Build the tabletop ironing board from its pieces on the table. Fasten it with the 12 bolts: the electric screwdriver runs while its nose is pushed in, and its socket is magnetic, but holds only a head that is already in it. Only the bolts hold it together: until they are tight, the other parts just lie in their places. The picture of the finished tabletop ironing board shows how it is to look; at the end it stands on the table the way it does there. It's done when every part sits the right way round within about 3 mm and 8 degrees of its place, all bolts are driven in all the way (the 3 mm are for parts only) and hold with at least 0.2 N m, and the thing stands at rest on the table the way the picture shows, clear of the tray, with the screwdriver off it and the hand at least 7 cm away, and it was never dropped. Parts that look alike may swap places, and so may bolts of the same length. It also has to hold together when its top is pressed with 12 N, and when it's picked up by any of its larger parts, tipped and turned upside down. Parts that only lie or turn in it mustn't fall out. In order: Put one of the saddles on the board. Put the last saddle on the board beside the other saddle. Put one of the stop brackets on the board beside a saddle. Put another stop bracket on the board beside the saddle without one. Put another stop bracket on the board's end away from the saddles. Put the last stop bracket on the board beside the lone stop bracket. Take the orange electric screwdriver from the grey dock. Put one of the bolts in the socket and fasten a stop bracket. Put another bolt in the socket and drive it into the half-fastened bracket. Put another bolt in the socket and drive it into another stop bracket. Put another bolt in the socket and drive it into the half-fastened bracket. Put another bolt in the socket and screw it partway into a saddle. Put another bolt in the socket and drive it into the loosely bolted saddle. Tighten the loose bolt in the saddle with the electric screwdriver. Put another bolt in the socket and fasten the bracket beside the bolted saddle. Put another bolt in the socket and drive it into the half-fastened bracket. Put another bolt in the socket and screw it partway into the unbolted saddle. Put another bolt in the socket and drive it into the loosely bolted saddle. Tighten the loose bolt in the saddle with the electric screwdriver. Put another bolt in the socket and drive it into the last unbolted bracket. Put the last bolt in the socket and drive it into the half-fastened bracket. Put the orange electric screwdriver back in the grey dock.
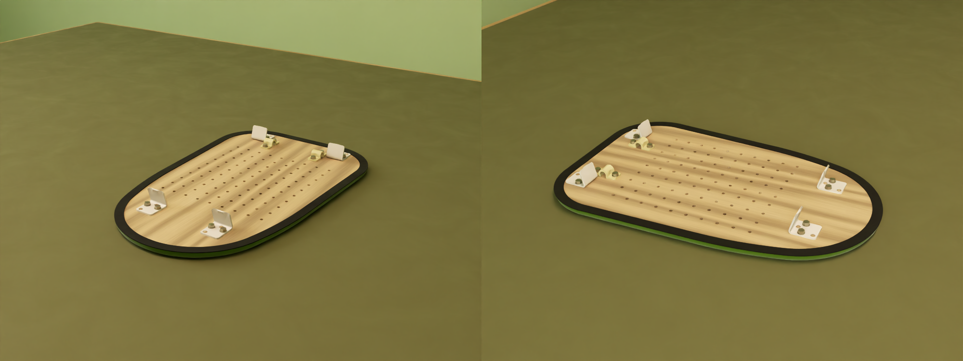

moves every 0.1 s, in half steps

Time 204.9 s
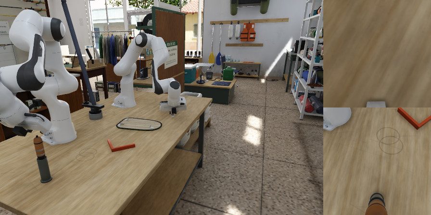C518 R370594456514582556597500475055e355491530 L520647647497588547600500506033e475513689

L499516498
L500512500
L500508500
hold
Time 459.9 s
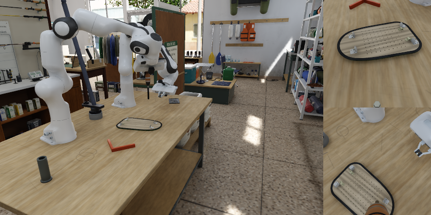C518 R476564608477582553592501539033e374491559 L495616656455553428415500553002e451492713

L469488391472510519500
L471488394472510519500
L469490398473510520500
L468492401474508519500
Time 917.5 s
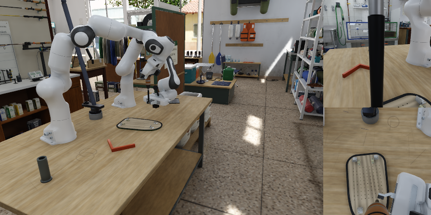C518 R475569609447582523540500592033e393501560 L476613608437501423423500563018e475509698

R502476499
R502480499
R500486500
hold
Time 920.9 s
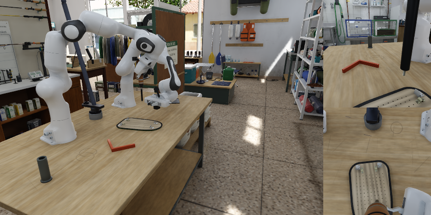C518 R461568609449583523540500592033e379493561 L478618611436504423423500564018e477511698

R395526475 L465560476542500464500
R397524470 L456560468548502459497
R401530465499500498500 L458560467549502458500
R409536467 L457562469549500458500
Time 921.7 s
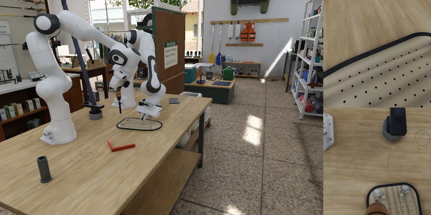C518 R426588598450584522540499591033e348487564 L465642601452568445424499565000e463509680

R496566500 L497526499502500496500
R498550501 L499518498
R500532500499500498500 L499510498
R500514500 L500506500
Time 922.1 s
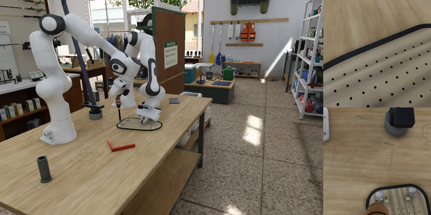C518 R425599598450584522540500592033e355487563 L465647601453570446424499565000e465511678

L500504500
L500504500
L500504500
R502498499 L500506500
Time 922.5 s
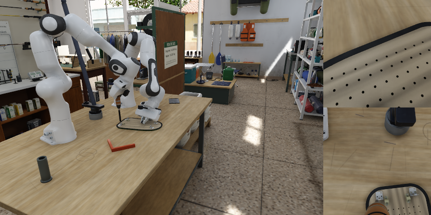C518 R425600598451584522540500592033e355487563 L465647601454570446424500565000e465512678

L500506500
L500508500
hold
hold
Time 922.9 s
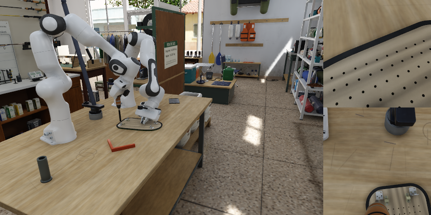C518 R425600598451584522540500592033e355487563 L465648601455571446424501565000e465512677

hold
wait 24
R498500501
R490502503 L500508500
R483504507
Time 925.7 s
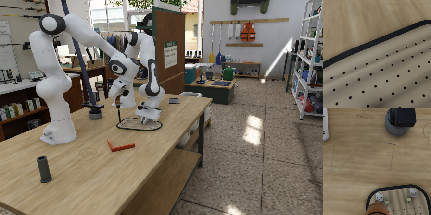C518 R424600598451584522540500591033e354487563 L465648601455571446424501565000e465512677

R487508505
R493512504 L500510500
R498516501
R500516500
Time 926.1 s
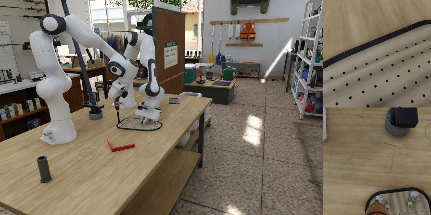C518 R422603599451584522540500592033e355487564 L465648601455571446424501565000e465512677

R503512498
R504508500
hold
hold
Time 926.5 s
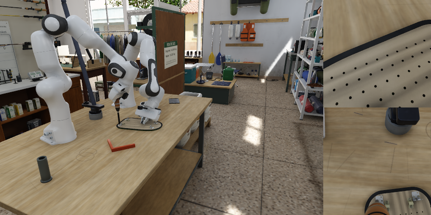C518 R423605599451584522540500592033e357488563 L465648601455571446424501565000e465512677

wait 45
R502500499
R502502499
R502504499
hold
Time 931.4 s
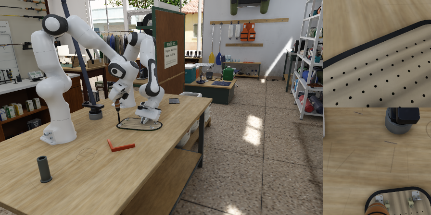C518 R423606599451584522540500592033e357488563 L465648601455571446424501565000e465512677

R500502500
R500502500
R500504500
hold
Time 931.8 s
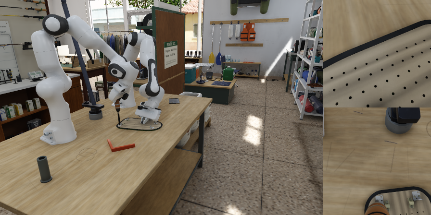C518 R423606599451584522540500592033e358488563 L465648601455571446424501565000e465512677

hold
hold
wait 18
R502500499
R502502499
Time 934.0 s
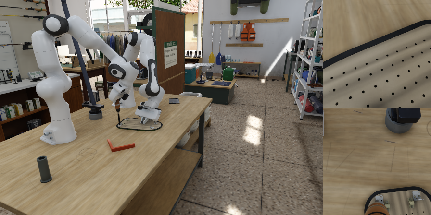C518 R423607599451584522540500592033e358488563 L465648601455571446424501565000e465512677

hold
R501504502
R501506502
R500508500
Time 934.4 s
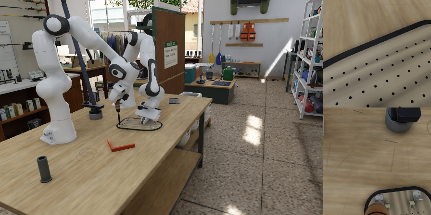C518 R423607599450584522540500592033e359488563 L465648601455571446424501565000e465512677

R500506500
R500506500501502497500
R498506501
hold
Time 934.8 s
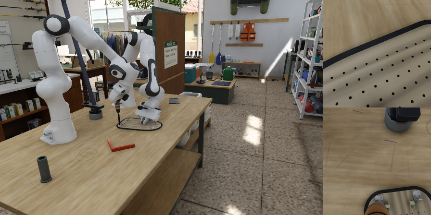C518 R423608599451584522541500591033e359488563 L465648601455571446424501565000e465512677

R499506498
R501506497
hold
R502506499
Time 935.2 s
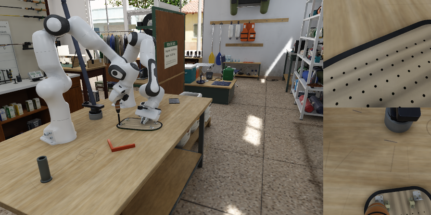C518 R423608599451584523541499591033e359488563 L465648601455571446424501565000e465512677

R501506502
hold
hold
R500506500
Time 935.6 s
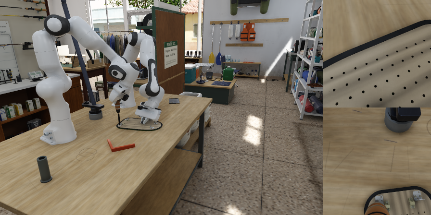C518 R423608599451584522541500591033e360488563 L465648601455571446424501565000e465512677

hold
hold
R500506500
hold
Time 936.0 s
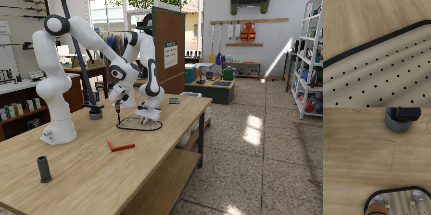C518 R423608599451584522541500591033e360488563 L465648601455571446424501565000e465512677

hold
R500506500
hold
hold
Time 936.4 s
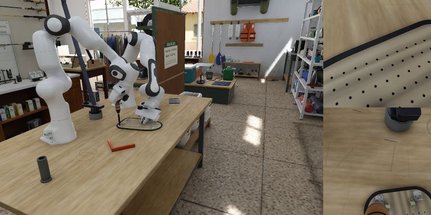C518 R423608599451584522541500591033e360488563 L465648601455571446424501565000e465512677

R500506500
hold
hold
R500506500
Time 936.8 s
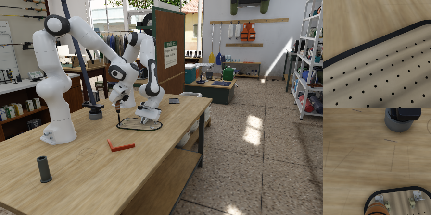C518 R423608599451584522541500591033e360488563 L465648601455571446424501565000e465512677

hold
hold
R500506500
hold
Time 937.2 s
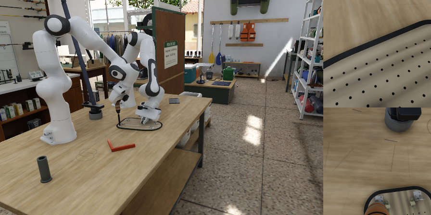C518 R423609599451584522541500591033e360488563 L465648601455571446424501565000e465512677

hold
R500506500
hold
hold
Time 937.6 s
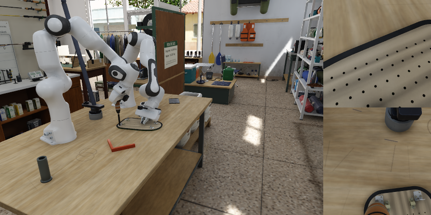C518 R423609599451584522541500591033e360488563 L465648601455571446424501565000e465512677

hold
hold
hold
hold
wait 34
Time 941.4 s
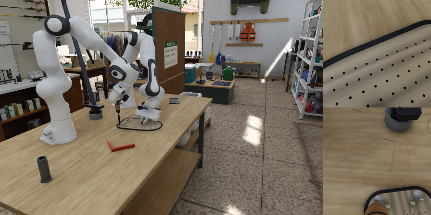C518 R423609599451584522541500591033e360488563 L465648601455571446424501565000e465512677

hold
R500504500
R500496500
R497488499
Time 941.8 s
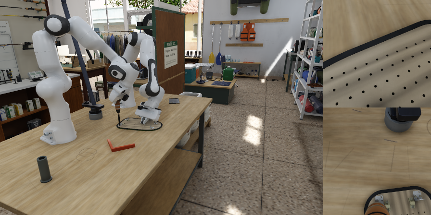C518 R423608599451584522541500591033e359488563 L465648601455571446424501565000e465512677

R497480499
R498470501
R503458501
R506452499 L499506503
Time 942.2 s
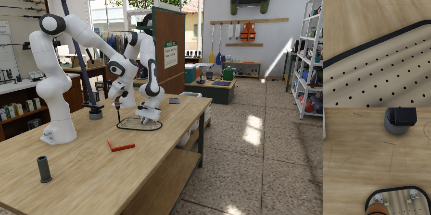C518 R423602599452585522541499591033e354487564 L465648601455571446424501565000e465512677

R510458494 L499496503
R512470493 L505478509
R509484495 L516456521
L529444539500502500509
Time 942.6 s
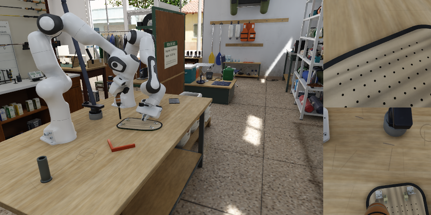C518 R425596598452585522541499591033e351487564 L467641604454570446424500565000e463508681

R500500500 L536450562505506497500
L543462582509510492500
L542474593511512491500
L541484599512514489500
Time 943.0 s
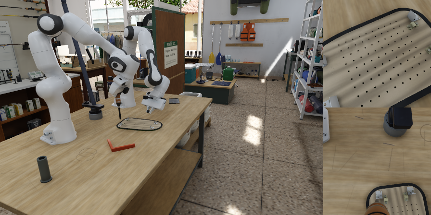C518 R425596598452585522541499591033e352487563 L476634621455576454429500570008e456499691

L543490602514516488500
L545490601514516488500
L545492601513516486500
L543492602514516485500
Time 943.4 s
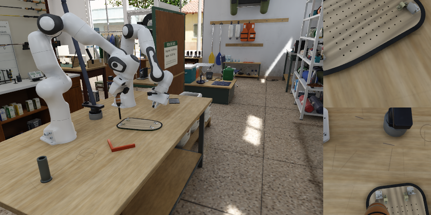C518 R425596598452585522541499591033e352487563 L485632643458584466437501578008e451494698

L543494602514516485500
L543496602512516484500
L545498601512516484500
L546500603512516484500
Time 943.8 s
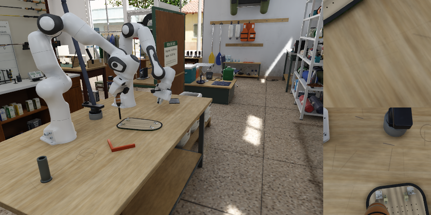C518 R425596598452585522541499591033e352487563 L493631662464590476446501584008e447492705

L546500603512516484500
L546502603511514482500
L545502601511516482500
L544506604511516482500
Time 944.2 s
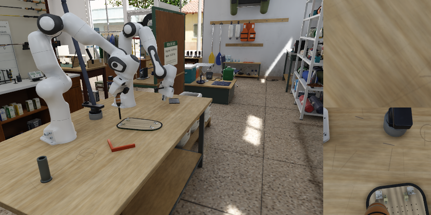C518 R425596598452585522541499591033e352487563 L503631684473595486456500590008e447491710

L546506603508514482500
L546508603508514482500
L545512601508516482500
L544516600508516482500
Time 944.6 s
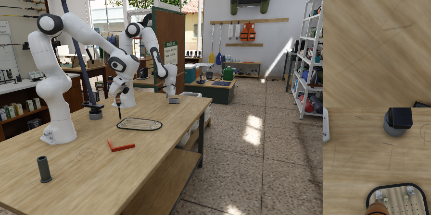C518 R425596598452585522541499591033e352487563 L513633708486599494468501595008e449491715

L545516598508514482500
L543518595508514482500
L537524585506512483500
L531530570504510486500
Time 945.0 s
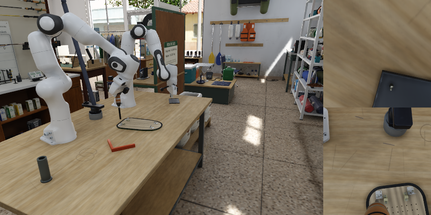C518 R425596598452585522541499591033e352487563 L522638727497600499477500597008e457494718

L520538546502506492500
L512542525501504495500
L505540509502502496500
L502532503
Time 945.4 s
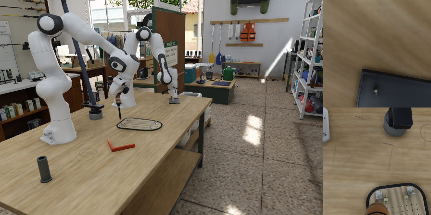C518 R425596598452585522541499591033e352487563 L524646732500600500480500598008e466499720

L500516500
hold
hold
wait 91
L502506499500498500500
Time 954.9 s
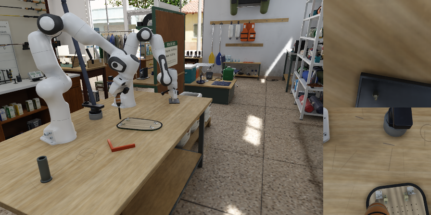C518 R425596598452585522541499591033e352487563 L524647732500600500480500598008e468500720

L503512498
L503514498500498500500
L503510501
L500508500
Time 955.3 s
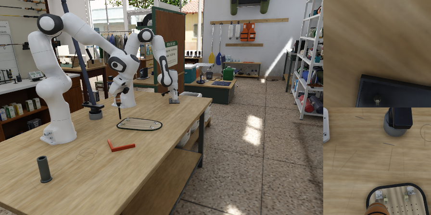C518 R425596598452585522541499591033e352487563 L524649731500600500479500598008e471502720

L500506500
L500504500
L500504500
hold
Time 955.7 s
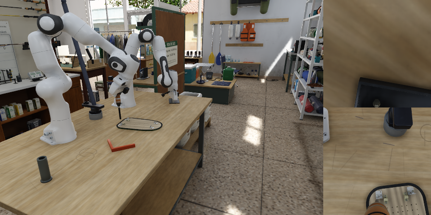C518 R425596598452585522541499591033e352487563 L524650732500600500479500598008e472503720

hold
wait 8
L500500500500500500497
hold
hold
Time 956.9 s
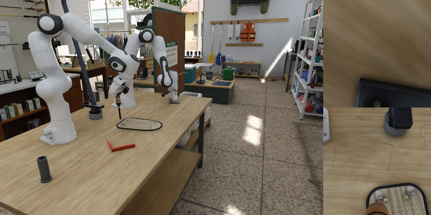C518 R425596598452585522541499591033e352487563 L524651731501600500479500598002e472503720

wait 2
L500502500500500500496
L500504500
hold
L500506500500500500509
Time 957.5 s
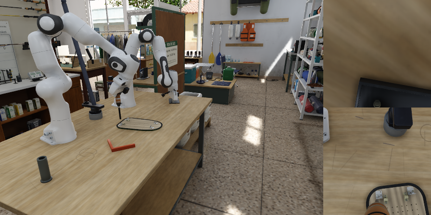C518 R425596598452585522541499591033e352487563 L525651731500600500479500598001e472503720

hold
hold
L498506501
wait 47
R500496500 L498502501
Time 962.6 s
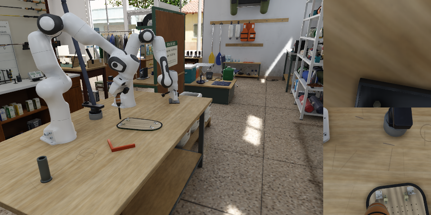C518 R425596598452585522541499591033e352487563 L525651731501600500479500598002e472503720

R503476501 L497482499
R510454501 L497458495499498503500
R541440506 L492436474498496508500
R570438513501498502500 L479432452495492519500
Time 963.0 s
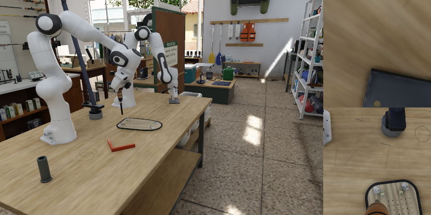C518 R430586599452585522541499591033e350487563 L523641728497600499476500597002e465498719

R589442513500498504500 L470442427493488527500
R596446514502500503500 L464454410491484536500
R599450515502500503500 L460462399488482539500
R597452516 L461462398485482539500
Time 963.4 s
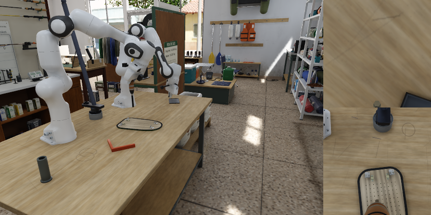C518 R451575602449583522540500592033e367489561 L515632709474596490464500593002e453493716

R597456516501500502500 L461464396484484540500
R597458516 L465464395483484538500
R587466514502500503500 L464468394481482539500
R572472512 L464470394479480540500
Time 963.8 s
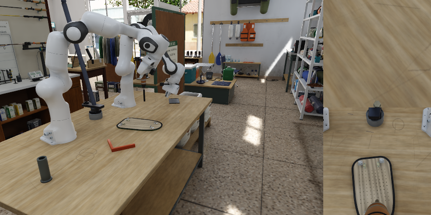C518 R468567605448583522540501592033e385496560 L508626690454586477454500589002e452493713

R553480508 L464470394478482538500
R536484507 L466470393477482536500
R518492503 L466474393474480536500
L466478393473480534500
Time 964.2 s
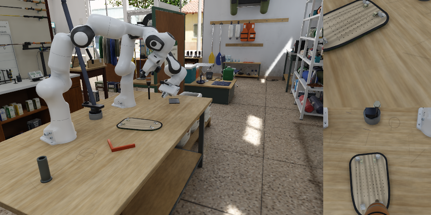C518 R477564606448582522540500592033e393501560 L500619664438564455441500581002e456494709

L465480391474482531500
L463480392474482531500
L461484393475482528500
L464488394476482526500
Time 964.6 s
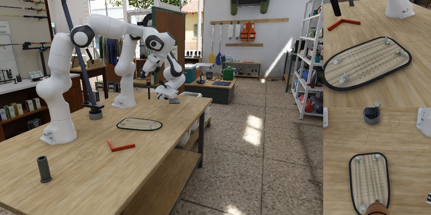C518 R477564606448582522540500592033e393501560 L492615641433541438432500573002e461498705

L465488395475484524500
L465488400476484523500
L466492409479486519500
L465494419483488514500
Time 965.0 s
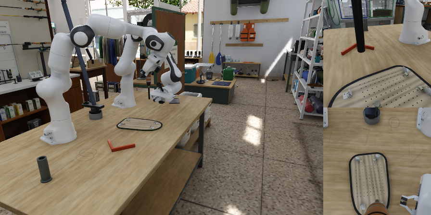C518 R477564606448582522540500592033e393501560 L485613621435520427425500566002e466502699

L465496432489492509500
L464496442494496506500
L471498457
L476502470498498501500
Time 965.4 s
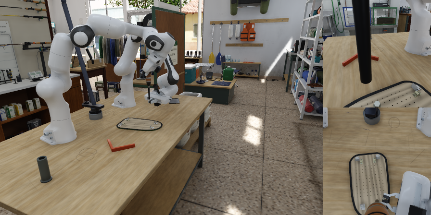C518 R477564606448582522540500592033e393501560 L478613610437515424423500564002e466503695

L487502485
hold
hold
hold
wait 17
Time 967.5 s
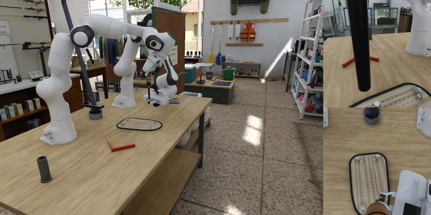C518 R477564606448582523540500592033e393501560 L477613609437514424423500564002e466504694

R500502504
R497506511
R495508515
R496508514
